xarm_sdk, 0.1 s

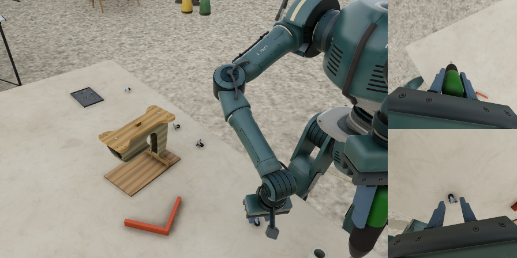R 389 -18 48, -15 -29 -95, 88 -47 1, 35. L 510 264 424, 7 12 -99, 82 -58 -1, 34. Base. Camera 892 355 800, -48 -64 -60, -80 60 0
right.set_servo_cartesian([389.3, -17.9, 48.0, 179.7, 18.9, 62.0])
right.set_gripper_position(272)
left.set_servo_cartesian([510.1, 264.0, 424.0, -179.5, -8.1, 54.6])
left.set_gripper_position(260)
base.move(0.0, 0.0, 0.0)

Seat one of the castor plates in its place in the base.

right.set_servo_cartesian([386.9, -17.6, 43.8, 179.7, 19.0, 62.5])
left.set_servo_cartesian([509.6, 263.9, 425.6, -179.5, -8.1, 54.7])
left.set_gripper_position(0)
base.move(0.0, 0.1, 0.0)
